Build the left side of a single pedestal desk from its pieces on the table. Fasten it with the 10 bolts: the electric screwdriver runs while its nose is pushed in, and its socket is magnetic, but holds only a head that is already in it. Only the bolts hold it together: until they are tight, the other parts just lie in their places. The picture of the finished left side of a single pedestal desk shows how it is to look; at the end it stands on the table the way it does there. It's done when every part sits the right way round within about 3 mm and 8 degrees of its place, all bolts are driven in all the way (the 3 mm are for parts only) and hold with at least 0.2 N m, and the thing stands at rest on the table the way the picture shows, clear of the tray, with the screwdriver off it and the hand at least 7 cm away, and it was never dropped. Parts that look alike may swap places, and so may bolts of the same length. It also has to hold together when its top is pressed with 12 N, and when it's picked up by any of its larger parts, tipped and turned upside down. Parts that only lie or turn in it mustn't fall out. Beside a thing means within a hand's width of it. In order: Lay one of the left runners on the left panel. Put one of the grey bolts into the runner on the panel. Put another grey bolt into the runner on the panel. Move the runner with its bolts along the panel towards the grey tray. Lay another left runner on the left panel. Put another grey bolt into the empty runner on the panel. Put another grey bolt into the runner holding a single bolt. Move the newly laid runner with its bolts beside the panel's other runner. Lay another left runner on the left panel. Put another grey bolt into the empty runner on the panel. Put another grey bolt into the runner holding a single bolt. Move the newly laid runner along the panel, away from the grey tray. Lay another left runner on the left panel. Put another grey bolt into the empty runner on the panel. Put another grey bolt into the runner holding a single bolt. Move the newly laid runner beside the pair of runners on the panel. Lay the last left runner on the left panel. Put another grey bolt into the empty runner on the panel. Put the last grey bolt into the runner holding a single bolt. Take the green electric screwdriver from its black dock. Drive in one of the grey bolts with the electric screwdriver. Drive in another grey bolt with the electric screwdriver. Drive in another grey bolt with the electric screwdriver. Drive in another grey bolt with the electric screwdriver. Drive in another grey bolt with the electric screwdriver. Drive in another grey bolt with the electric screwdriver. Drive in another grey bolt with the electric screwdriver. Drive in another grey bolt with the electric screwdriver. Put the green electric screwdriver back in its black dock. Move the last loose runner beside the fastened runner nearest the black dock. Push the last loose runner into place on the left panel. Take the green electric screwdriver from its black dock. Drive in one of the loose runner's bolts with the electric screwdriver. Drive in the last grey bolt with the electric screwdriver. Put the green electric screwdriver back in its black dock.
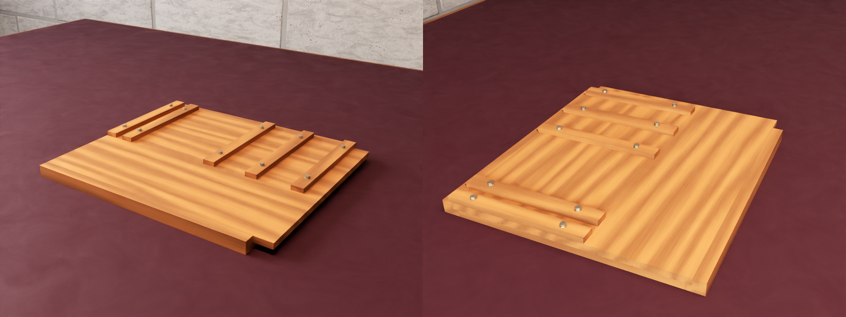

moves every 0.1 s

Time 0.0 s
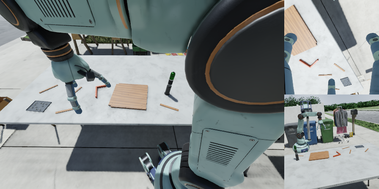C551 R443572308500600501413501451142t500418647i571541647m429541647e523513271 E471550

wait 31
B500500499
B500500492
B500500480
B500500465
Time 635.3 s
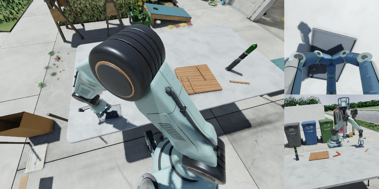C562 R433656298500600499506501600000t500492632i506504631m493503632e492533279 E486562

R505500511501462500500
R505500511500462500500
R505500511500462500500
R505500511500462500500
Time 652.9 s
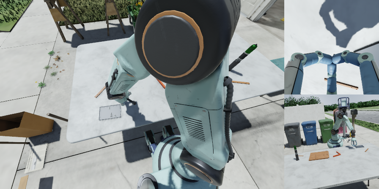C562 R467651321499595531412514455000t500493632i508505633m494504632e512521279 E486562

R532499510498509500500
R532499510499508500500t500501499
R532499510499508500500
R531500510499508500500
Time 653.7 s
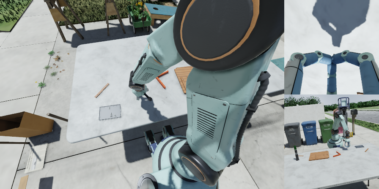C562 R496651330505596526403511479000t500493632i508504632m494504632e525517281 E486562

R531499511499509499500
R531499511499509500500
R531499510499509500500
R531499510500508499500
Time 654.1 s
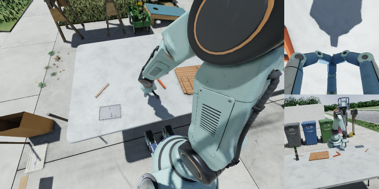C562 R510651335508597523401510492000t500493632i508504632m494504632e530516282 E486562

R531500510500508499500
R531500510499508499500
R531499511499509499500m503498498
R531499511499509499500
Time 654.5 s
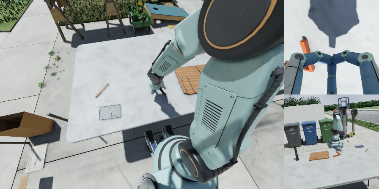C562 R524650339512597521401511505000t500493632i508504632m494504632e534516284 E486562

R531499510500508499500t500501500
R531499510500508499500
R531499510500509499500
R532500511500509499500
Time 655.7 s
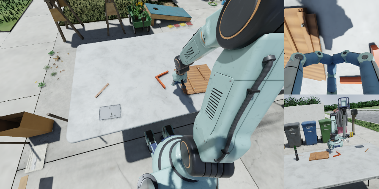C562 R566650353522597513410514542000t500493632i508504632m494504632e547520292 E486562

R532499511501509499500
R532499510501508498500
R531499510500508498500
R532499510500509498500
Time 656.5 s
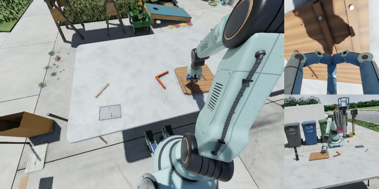C562 R594649362528596508425517564000t500493632i508504632m494504632e557526300 E486562

R532500510501509498500
R531500510501508498500
R531500510501508498500
R532500510501508498500
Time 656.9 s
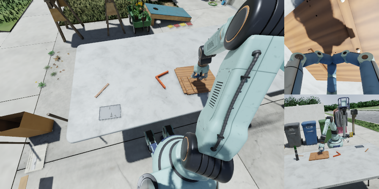C562 R608649366531595505434518573000t500493632i508504632m494504632e563531304 E486562

R532500510501508498500
R529500510502508498500
R525502508502507498500
R522504507501505498500
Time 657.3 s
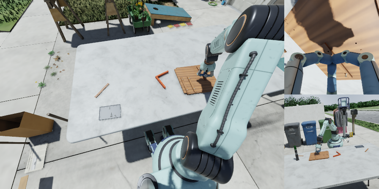C562 R622650370534594503444518581000t500493632i508504632m494504632e569537308 E486562

R517505506501504498500
R512506504501503499500
R506506502500502499500
R502506501
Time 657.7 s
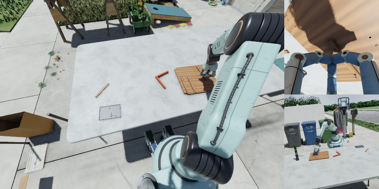C562 R627652372535593502449518584000t500493632i508504632m494504632e572541311 E486562

R500503501
R500501500
hold
hold
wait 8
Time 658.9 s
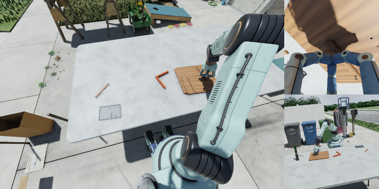C562 R627653372536593502449518584000t500493632i508504632m494504632e572541311 E486562

Rm503497498
hold
hold
Rm503498498
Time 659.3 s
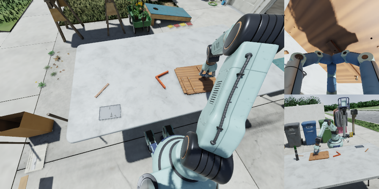C562 R627653372536593502449518584000t500493632i508504632m494504632e572541311 E486562

R500502500i494497495
R501505499
R501506499
R500505500
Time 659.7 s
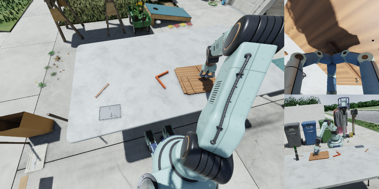C562 R628655372536593502449518584000t500493632i508504632m494504632e573542311 E486562

hold
hold
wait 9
R501500499
hold
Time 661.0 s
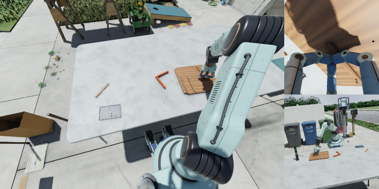C562 R628655372536593502449518584000t500493632i508504632m494504632e573542312 E486562

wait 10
R500501500
R500502500
R500502500
R500502500
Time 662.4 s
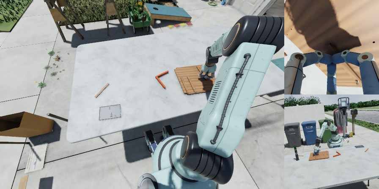C562 R628656372536593502449518584000t500493632i508504632m494504632e573542312 E486562

hold
hold
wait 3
Ri495496495
Rm504499498
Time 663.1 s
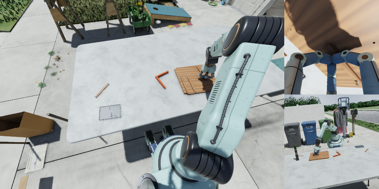C562 R628656372536593502449518584000t500493632i508504632m494504632e573543312 E486562

hold
hold
hold
hold
R500501500
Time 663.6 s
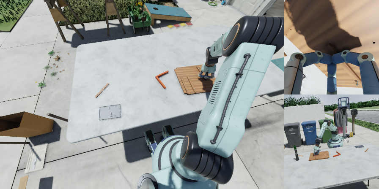C562 R628656372536593502449518584000t500493632i508504632m494504632e573543312 E486562

hold
R500501500
Rm503498498
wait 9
R500501500
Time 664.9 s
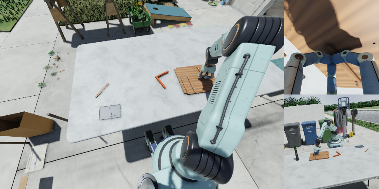C562 R628657372536593502449518584000t500493632i508504632m494504632e573543312 E486562

Rt500501500i497498498m502499499
Rt500500499i501500500m501500500
Rt500498500i502501500m498501500
hold
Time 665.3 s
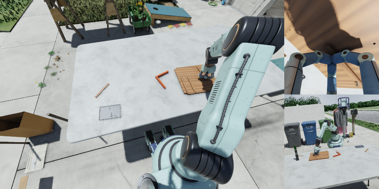C562 R628657372536593502449518584001t500492632i508504633m494504632e573543312 E486562

Rt500498500i500501500
hold
Rt500496500i502502500m496502500
hold
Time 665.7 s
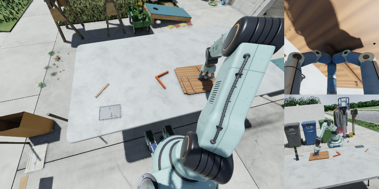C562 R628657372536593502449518584005t500489632i509506632m491505632e573543312 E486562

hold
Rm499500501
R500499500t500499500i502501500m499500501
R500496500
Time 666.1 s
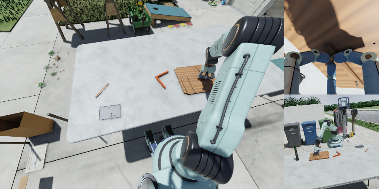C562 R628656372536593502449518584011t500486632i512507632m488507633e573543312 E486562

R500491500i501500500
R500485500
R500486500
R500493500
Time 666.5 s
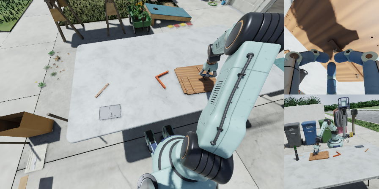C562 R628651372536593502449518584012t500486632i512507633m488507633e572540310 E486562

hold
R500500500
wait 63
Rt500499500m499501500
R500499501502503501500
R500498502503507502500t500498500i502501500m498501500
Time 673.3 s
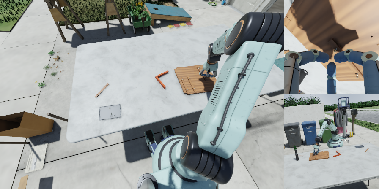C562 R628651372535594502450517585013t500485632i512507633m488507633e572540310 E486562

R500498503504513503500
R500499505507520504500t500497500i503502500m497502500
R500500507509526506500
R500500508509531507500t500496500i503502500m497502500
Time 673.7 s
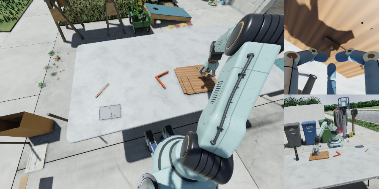C562 R627650374530595502476505597019t500482632i515509633m485509633e574541311 E486562

R500500508509534508500
R500500508509535508500t500496500i503502500m497502500
R499500508508536508500
R499501508507536507500t500497500i504502500m496502500
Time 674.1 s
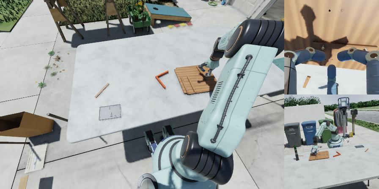C562 R627650377519598501530493595026t500478632i518511633m482511633e577545312 E486562

R500501509506536507500
R500501509505536508500t500496500i504502500m496502500
R499501508504535508500
R499501508503535507500t500496500i503502500m497502500
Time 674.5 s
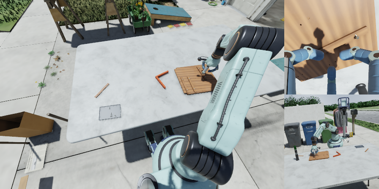C562 R626651381509600501576493564035t500474632i522513633m478513633e581550314 E486562

R500501507502532506500
R501501506501527506500
R501500505500519504500
R500501503500513503500
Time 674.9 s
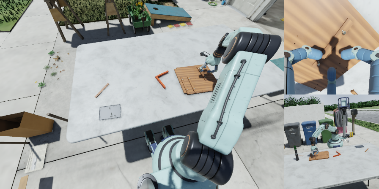C562 R626651384501600500596499528040t500472632i524514633m476514633e584555316 E486562

hold
R500500500500502500500
hold
hold
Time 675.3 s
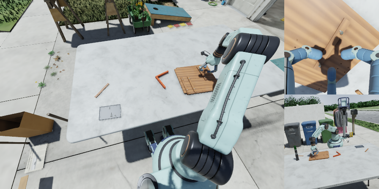C562 R626651384501600500597499522040t500472632i524514633m476514633e584555316 E486562

hold
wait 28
R500504500
R499513500
R499519500
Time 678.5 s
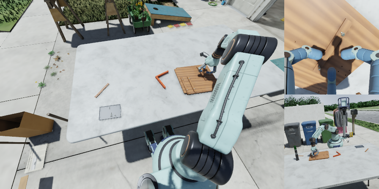C562 R626655384500600500597500522040t500472632i524514633m476514633e584557317 E486562

R500520500500501501500
R500517500
R500510500
R500504500
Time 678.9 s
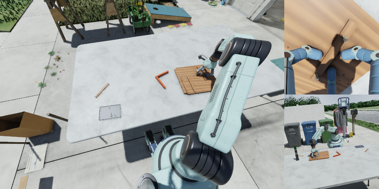C562 R626661384500600500598500521039t500472632i524514632m476514632e585560318 E486562

R500503500
hold
Rm499500501
hold
Rt500500501i501500501
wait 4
Rt500504500i498498501m502499501
Rt500505500i496498501m504498501
Rt500508500i493496500m507496500
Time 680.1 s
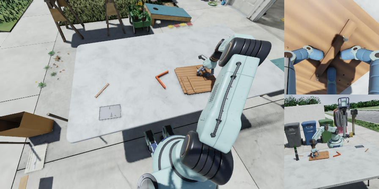C562 R626661384500600500598500521036t500475632i522513632m477513632e585560318 E486562

Rt500510500i490494500m499500500
Rt500498499i500500499m501499499
Rt500496499i501500498m503498498
Ri503501499m504498499
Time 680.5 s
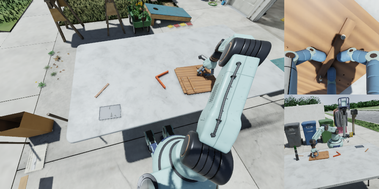C562 R626661384500600500598500521029t500478631i518510631m478513631e585560318 E486562

Rt500501500i498499500m506497500
R499501500
Ri498499500
R500500500t500501500i498499500m501499500
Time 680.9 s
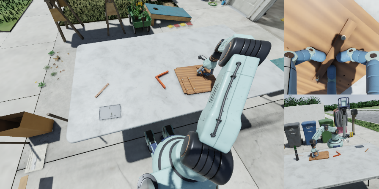C562 R626661384500600500598500521023t500479631i516509631m483510631e585560318 E486562

Rt500501500m501499500
Rt500502500
Ri499499500m501499500
Rt500502500i499499500m501499500
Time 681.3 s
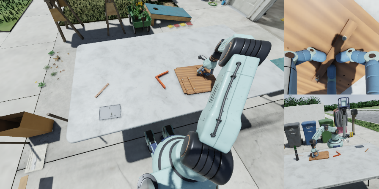C562 R626661384500600500598500521021t500480631i515509631m484510631e585560318 E486562

Rm502499500
R500500500t500502500i498499500
hold
Rm501498499
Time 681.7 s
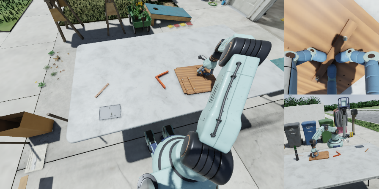C562 R626661384500600500598500521019t500481632i514509631m485509631e585560318 E486562

Rt500503499i499498499
Ri499498499m501498499
hold
hold
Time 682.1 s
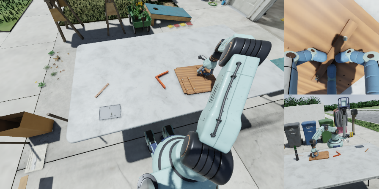C562 R626661384500600500598500522018t500481632i513509631m485509631e585560318 E486562

hold
R500499500
hold
R501498500
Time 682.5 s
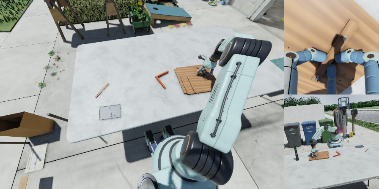C562 R626661384500600500598500521018t500481632i513509631m485509631e585560318 E486562

R500498500i499498499m501499500
R500498500
R500498500
R500497500t500503499i498498499
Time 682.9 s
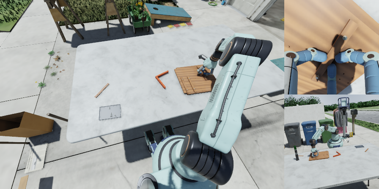C562 R626660384500600500598500521018t500481632i513508631m486509631e585560318 E486562

R500496500
R500494500m501499499
R500492500
R500489500i500498500
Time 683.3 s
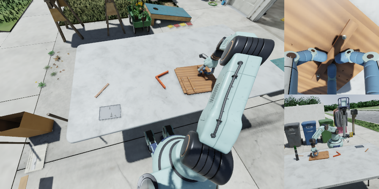C562 R626657384500600500598500521017t500482632i512509631m486509631e585558317 E486562

R500488500
R500490500
R500494500
hold
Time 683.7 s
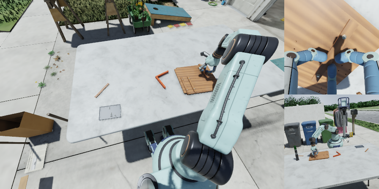C562 R626653384500600500598500521017t500482632i512509631m486509631e584556316 E486562

hold
Rm500498500
hold
Rt500503498
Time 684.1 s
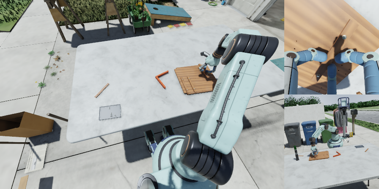C562 R626653384500600500598500521017t500482632i512509631m486509631e584556316 E486562

Ri500497500
hold
hold
hold
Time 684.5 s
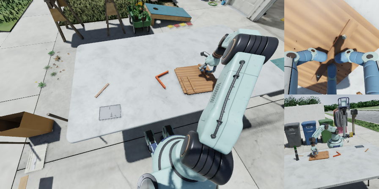C562 R626653384500600500598500521017t500482632i512508632m486509631e584556316 E486562

hold
hold
hold
hold
hold
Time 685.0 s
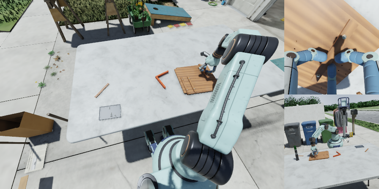C562 R626653384500600500598500521017t500482632i512508632m486509631e584556316 E486562

hold
Ri501497499
hold
hold
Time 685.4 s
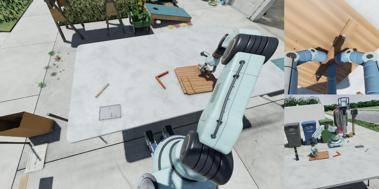C562 R626653384500600500598500521017t500482632i512508632m486509631e584556316 E486562

hold
hold
hold
hold
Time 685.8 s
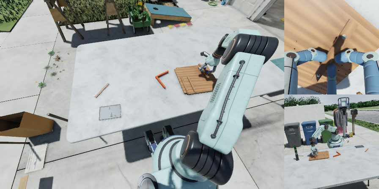C562 R626653384500600500598500521017t500482632i512508631m486509631e584556316 E486562

hold
hold
hold
hold
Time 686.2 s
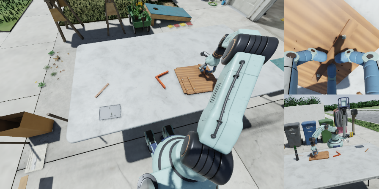C562 R626653384500600500598500521017t500482632i512508631m486509631e584556316 E486562

hold
hold
hold
Rm499498501
